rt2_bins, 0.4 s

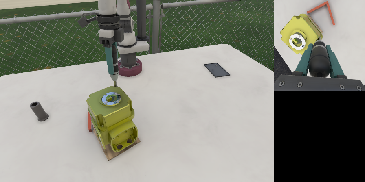R 387 -113 268, 9 -5 -99, -90 43 -10, 35. Camera 866 -125 561, -74 15 -65, 22 97 -4

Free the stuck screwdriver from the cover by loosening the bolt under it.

0 126 130 128 126 127 128 172
